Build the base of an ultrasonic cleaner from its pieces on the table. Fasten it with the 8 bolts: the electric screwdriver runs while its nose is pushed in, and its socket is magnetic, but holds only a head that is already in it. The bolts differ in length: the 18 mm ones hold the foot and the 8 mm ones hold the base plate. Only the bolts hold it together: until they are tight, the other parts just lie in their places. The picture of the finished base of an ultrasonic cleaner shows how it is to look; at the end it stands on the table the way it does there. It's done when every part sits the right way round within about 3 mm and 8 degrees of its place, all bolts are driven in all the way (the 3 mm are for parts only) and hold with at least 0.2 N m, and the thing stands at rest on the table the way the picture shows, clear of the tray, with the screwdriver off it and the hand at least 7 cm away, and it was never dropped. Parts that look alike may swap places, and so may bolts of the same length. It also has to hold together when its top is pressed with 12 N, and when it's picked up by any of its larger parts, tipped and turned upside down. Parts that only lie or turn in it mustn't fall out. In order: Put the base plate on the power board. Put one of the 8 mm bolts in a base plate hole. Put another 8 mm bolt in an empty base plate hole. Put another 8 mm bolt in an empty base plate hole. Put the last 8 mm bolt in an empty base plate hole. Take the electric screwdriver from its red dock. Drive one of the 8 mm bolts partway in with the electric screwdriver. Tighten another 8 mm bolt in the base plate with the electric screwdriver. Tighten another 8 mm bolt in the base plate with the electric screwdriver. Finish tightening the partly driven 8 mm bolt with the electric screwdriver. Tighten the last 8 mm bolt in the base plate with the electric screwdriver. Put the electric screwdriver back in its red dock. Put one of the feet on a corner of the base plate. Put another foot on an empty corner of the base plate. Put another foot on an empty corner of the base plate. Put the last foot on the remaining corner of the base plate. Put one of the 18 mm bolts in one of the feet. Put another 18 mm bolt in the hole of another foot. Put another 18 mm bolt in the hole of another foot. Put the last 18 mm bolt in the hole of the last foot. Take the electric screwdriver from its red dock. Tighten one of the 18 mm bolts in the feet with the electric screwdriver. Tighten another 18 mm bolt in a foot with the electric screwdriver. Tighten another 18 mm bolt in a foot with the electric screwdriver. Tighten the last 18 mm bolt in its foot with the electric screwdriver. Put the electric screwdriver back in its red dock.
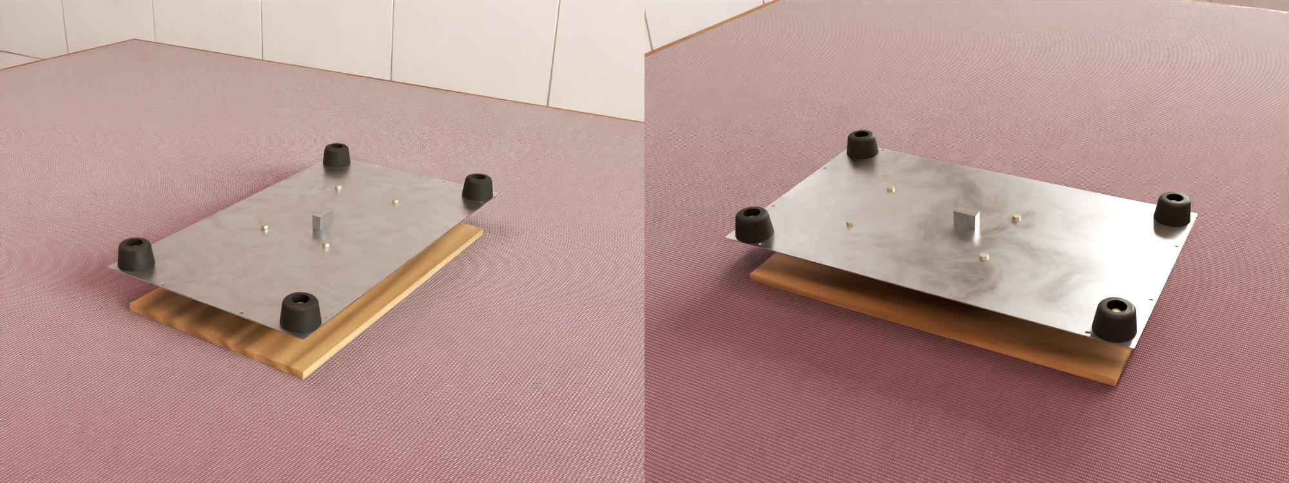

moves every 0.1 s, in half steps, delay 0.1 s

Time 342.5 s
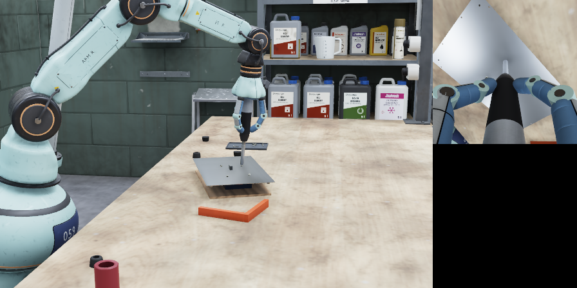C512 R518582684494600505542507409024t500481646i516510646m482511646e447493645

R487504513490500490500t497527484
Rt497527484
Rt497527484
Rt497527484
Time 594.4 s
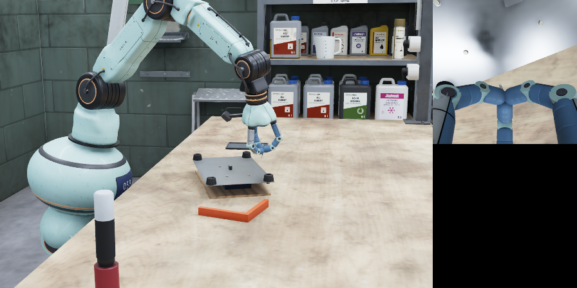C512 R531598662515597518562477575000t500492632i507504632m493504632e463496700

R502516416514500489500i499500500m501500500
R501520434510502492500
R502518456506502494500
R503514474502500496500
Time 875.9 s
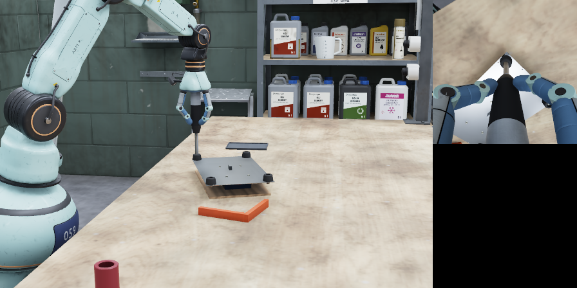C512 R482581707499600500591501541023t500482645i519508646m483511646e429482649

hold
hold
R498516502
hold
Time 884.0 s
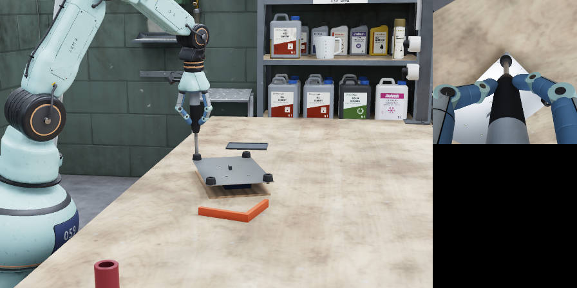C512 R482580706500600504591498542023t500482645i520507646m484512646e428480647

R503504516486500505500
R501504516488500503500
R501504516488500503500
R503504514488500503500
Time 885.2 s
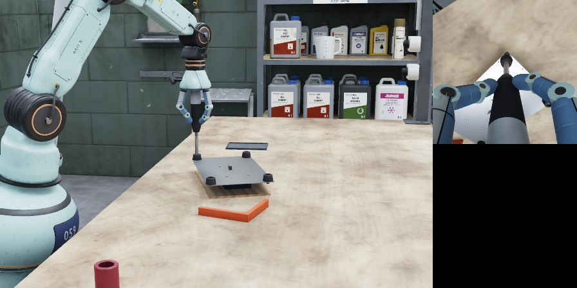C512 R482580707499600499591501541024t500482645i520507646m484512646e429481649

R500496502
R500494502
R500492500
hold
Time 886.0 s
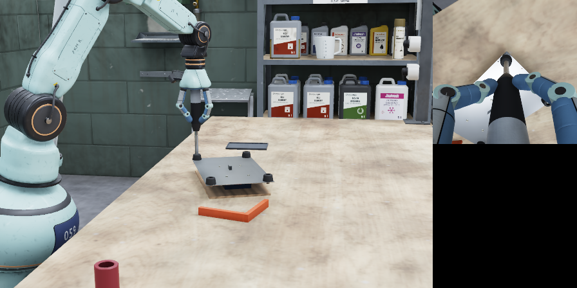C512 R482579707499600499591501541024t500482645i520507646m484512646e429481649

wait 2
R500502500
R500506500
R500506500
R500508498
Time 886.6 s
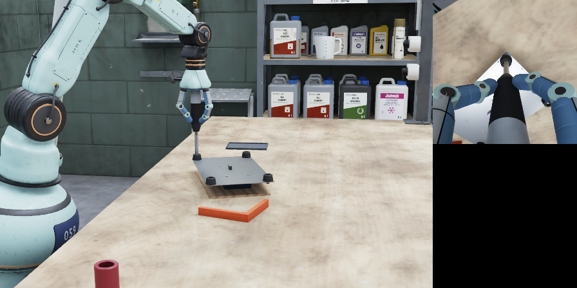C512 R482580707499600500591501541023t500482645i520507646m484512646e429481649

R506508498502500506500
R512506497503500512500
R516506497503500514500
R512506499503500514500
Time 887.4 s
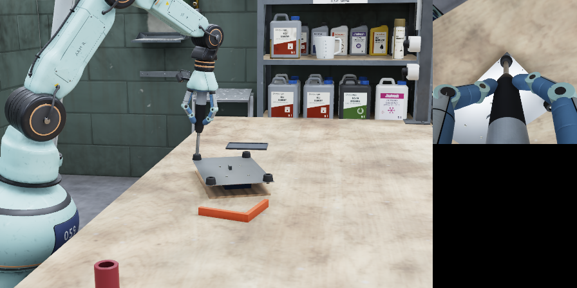C512 R485580707491600501591507542023t500482645i520507646m484512646e433484650

R482502505497500488500
R482502505499500486500
R484504503499500486500
R482504503497500488500
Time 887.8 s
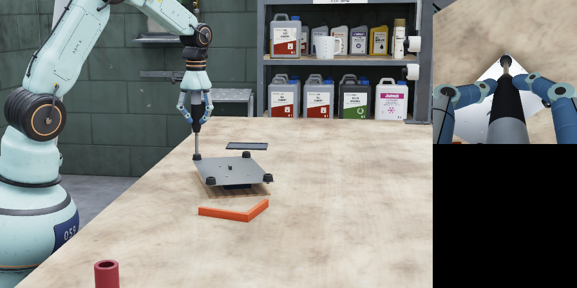C512 R481580707502600499591498542023t500482645i520507646m484512646e428481649

R482504503497500488500
R484504503499500488500
R490504502
hold
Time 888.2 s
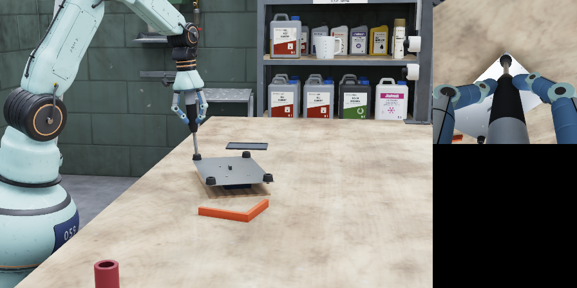C512 R479580708509600498590492542023t500482645i520507646m484512646e425479648

R506504500500500506500
R512502499503500512500
R516502497503500516500
R516502497503500514500
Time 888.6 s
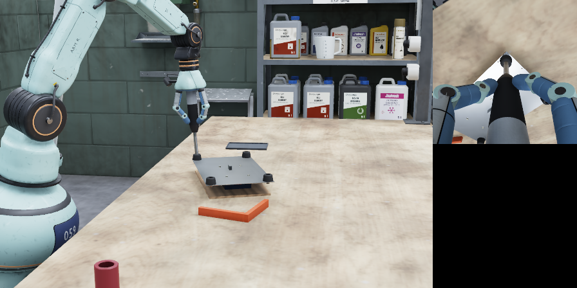C512 R481580707503600498591498542023t500482645i520507646m484512646e428481649

R508502498502500510500
R502500498
R500498500
R498496500
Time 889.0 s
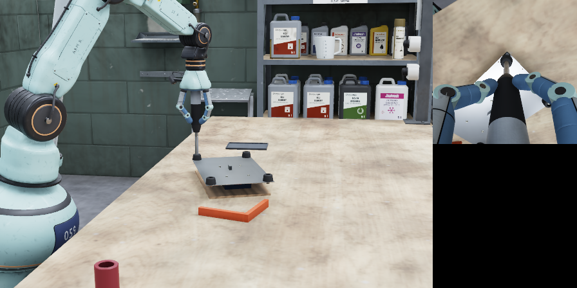C512 R482580707499600499591502542024t500482645i520507646m484512646e429481649

R498494500
R498492500
Rm534479472
hold
R500498500
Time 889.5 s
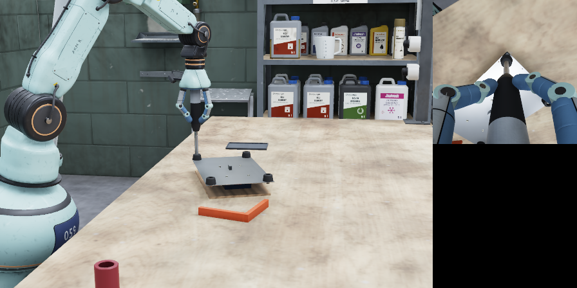C512 R482579707499600499591501542024t500482645i520507646m484512646e429481649

hold
hold
hold
hold
hold
hold
hold
hold
hold
hold
hold
Ri463484473
hold
hold
hold
hold
hold
hold
hold
hold
hold
Rm533479472
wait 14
Rt500525485
hold
R500498500
hold
R500496500
R500494500i463485473
R498492500
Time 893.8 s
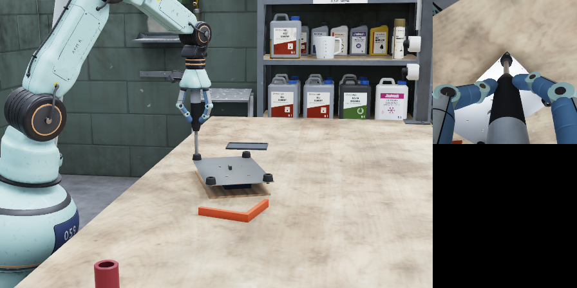C512 R482579707498600499591502542024t500482645i520507646m484512646e429481649

hold
R500496500
hold
hold
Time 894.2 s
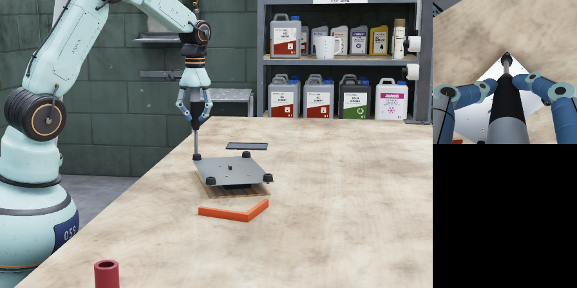C512 R482578707498600499591502542024t500482645i520507646m484512646e429481648

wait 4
R500498498
R498492492
R495486482
R494478462
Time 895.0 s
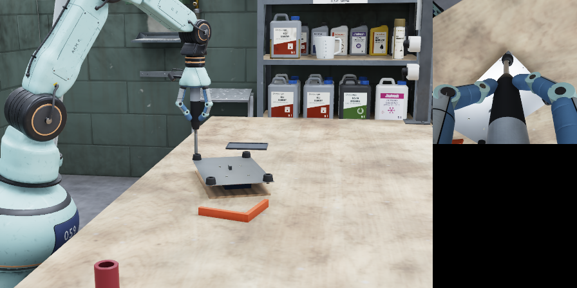C512 R482577705498600499591502542024t500482645i520507646m484512646e428480647

R493472442
R491474422
R490480410
R490488402
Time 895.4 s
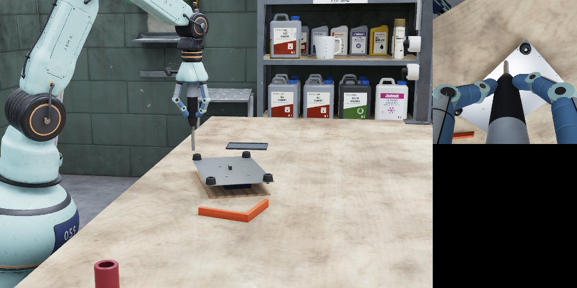C512 R480572689498600500591501542023t500482645i520507646m484512646e420475637

R489494398
R487496398
R489494398
R487494398
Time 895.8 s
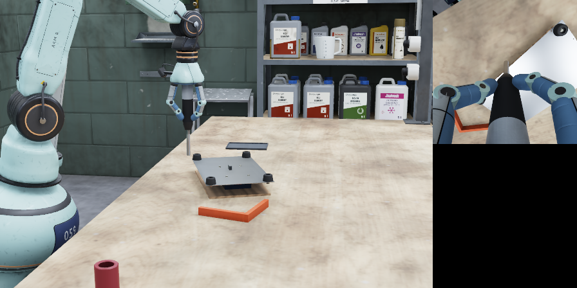C512 R477571667498600500591502542023t500482645i520507646m484512646e411471627

R487494398m534479472
R494492400
R502492400
R508494402
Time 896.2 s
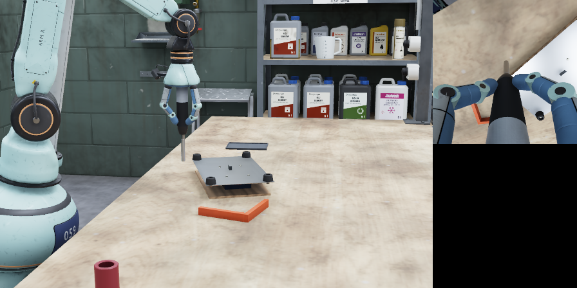C512 R476570645498600500591502542023t500482645i520507646m484512646e402469622

R510498401
R510498401
R507498398
R500498400
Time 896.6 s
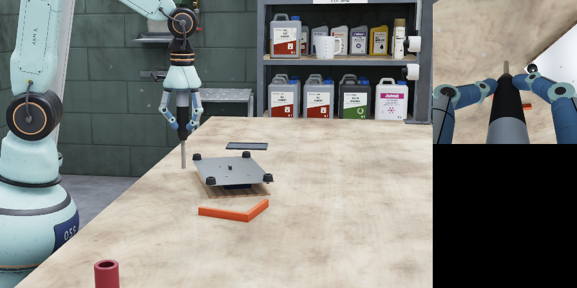C512 R477570624498600500591502542023t500482645i520507646m484512646e400469623

R490498400
R481494397
R475494395
R471494399
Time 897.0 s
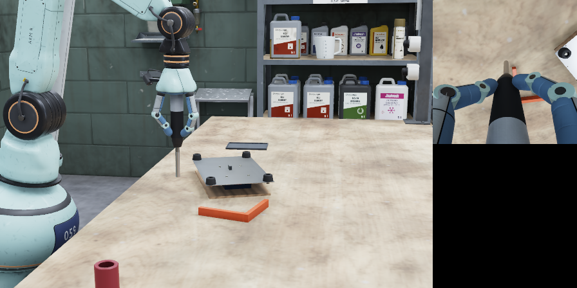C512 R473569601498600500591502542023t500482645i520507646m484512646e400469624

R470496405498500500500
R474496403
R480496401
R484496401
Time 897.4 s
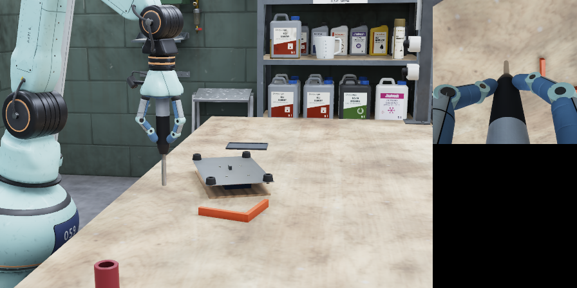C512 R467568581498600501591502542023t500482645i520507646m484512646e403469623

R485494399
R487494396
R489496392
R491498396
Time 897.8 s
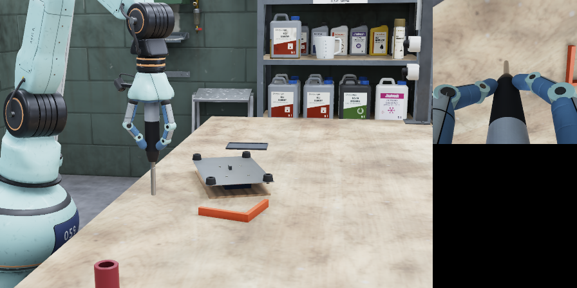C512 R464567558497600501591502542023t500482645i520507646m484512646e411471616

R491496396
R491496396
R489498396
R487498398
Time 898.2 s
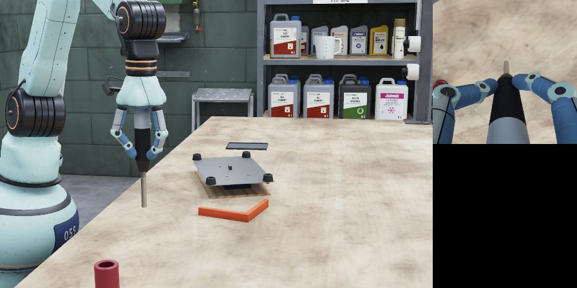C512 R462567536497600501591502542023t500482645i520507646m484512646e417476603

R487496396
R487496396
R487498398
R490498400
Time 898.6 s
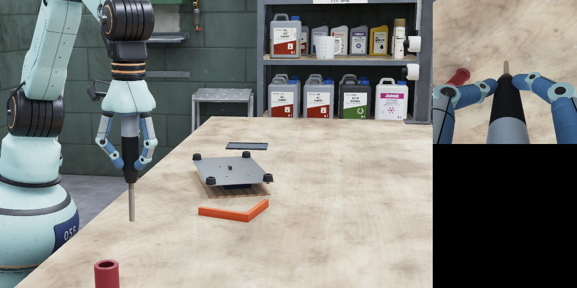C512 R459566514497600501591503542023t500482645i520507646m484512646e421484588

R492496402i462486473
R492496402
R492496400
R492496410
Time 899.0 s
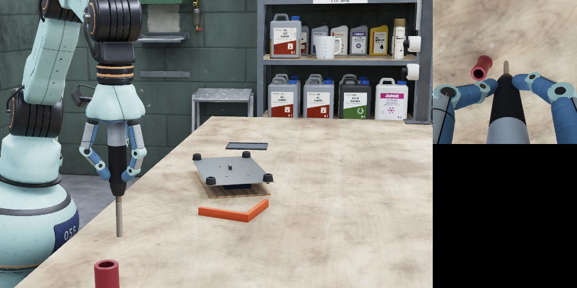C512 R457566492497600501591503541023t500482645i520507646m484512646e423496570

R492496420
R493496444
R494496466
R497496484
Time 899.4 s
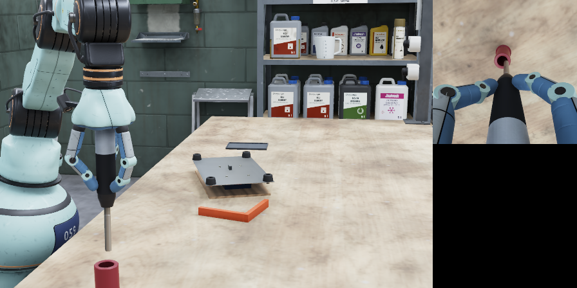C512 R455565479497600500591503541023t500482645i520507646m484512646e423508558

hold
hold
hold
hold
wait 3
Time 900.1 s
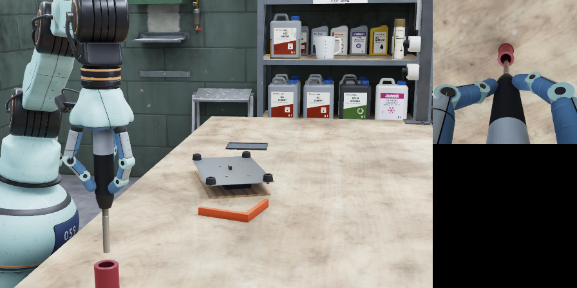C512 R455565478497600500591503541023t500482645i520507646m484512646e423509558

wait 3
Rm534480471
R500500500
R500506500
R500516500
R500532500
R500544500
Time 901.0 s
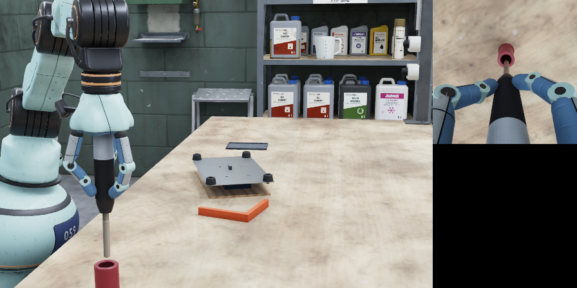C512 R455569478497600500591503541023t500482645i520507646m484512646e423509558

R498552500
R498558500
R500558500i462487473
R502554502
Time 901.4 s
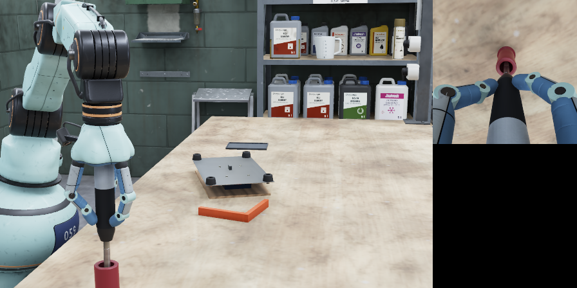C512 R455582478497600500591503541023t500482645i520507646m484512646e424510558

R500546502
R498532502
R498520500
R498510500
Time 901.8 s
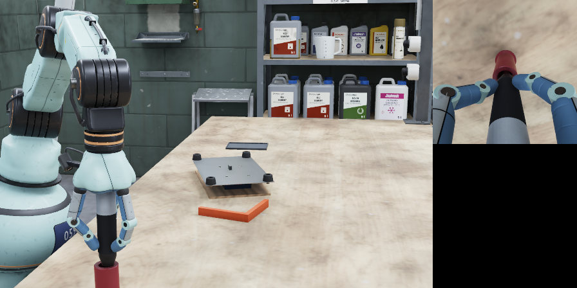C512 R455590478497600500591503542023t500482645i520507646m484512646e425511557

R500506500
R502504500
hold
hold
hold
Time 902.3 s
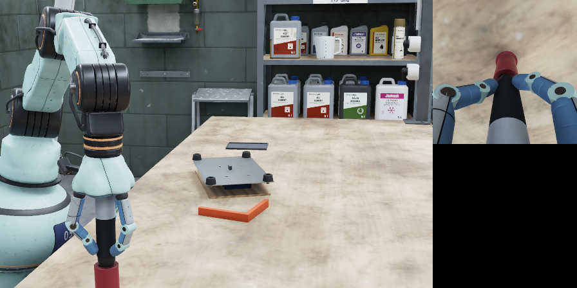C512 R454591478497600500591503542023t500482645i520507646m484512645e425511557

R502500502
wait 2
R502502500t500520489i469487480m529483479
Rt500508497i486495495m512493494
Rt500499500i500501500m499500500
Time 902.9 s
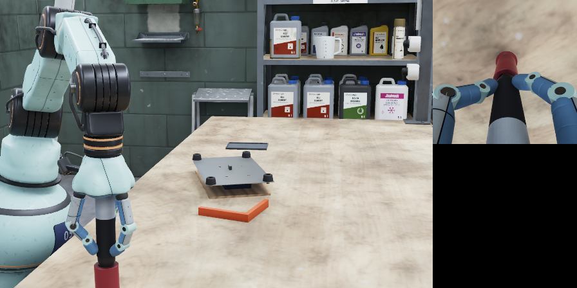C512 R454591478497600500591503542023t500482645i521506646m484512646e425511557

Rt500497500i502502500m497501500
Rt500496500i503503500m496502500
Rt500484500i512510500m486508500
Rt500481500i512512500m485507500
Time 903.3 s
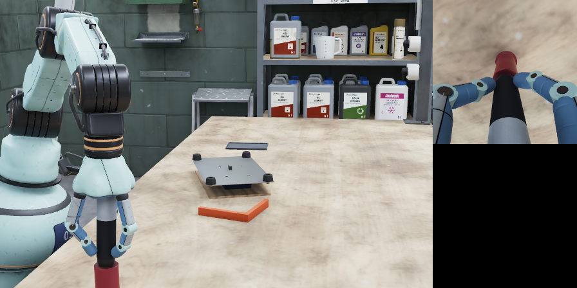C512 R455591478497600500591503542036t500475646i525510646m479514646e425511557

Rt500487500i508509500m488505500
hold
hold
hold
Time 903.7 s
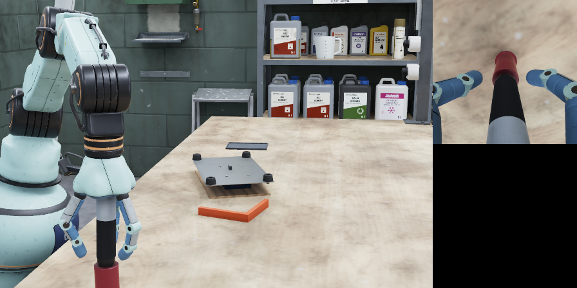C512 R455591478497600500591503542060t500462646i533519647m467519646e425511557

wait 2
R500490500
R500478500
R500456498
R500438496
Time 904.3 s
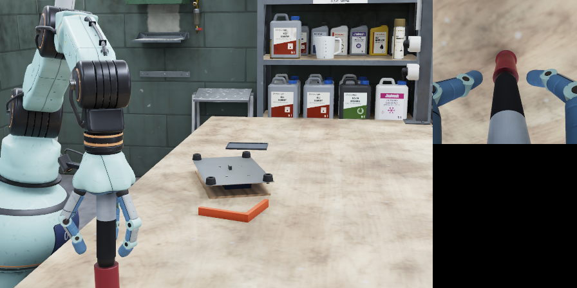C512 R455588478497600500591503542060t500462646i533519647m467519646e425510558

R498420498
R498410498
R500414500
R502428502
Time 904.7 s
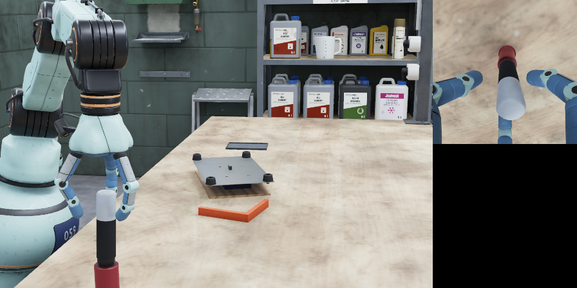C512 R454570478497600500591503541060t500462646i533519647m467519646e423509558

R502448502
R500468502
R500486502
R500496500
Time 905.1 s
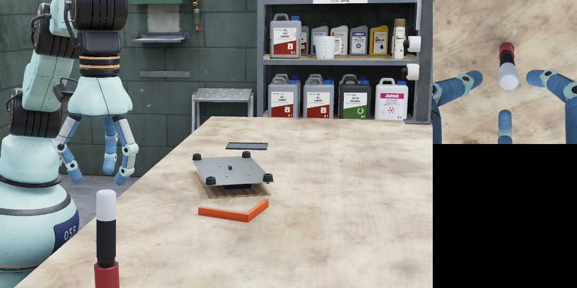C512 R455560478497600500591503541060t500462646i533519647m467519646e423510557

hold
hold
hold
hold
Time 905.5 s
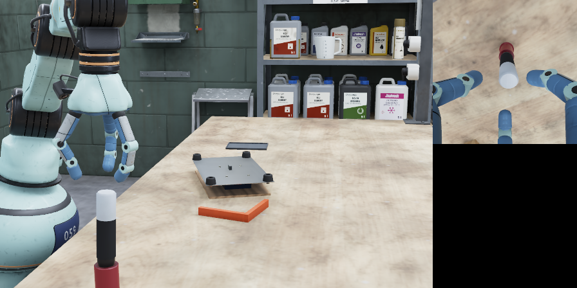C512 R455560478497600500591503541060t500462646i533519647m467519646e423510557

hold
hold
hold
hold
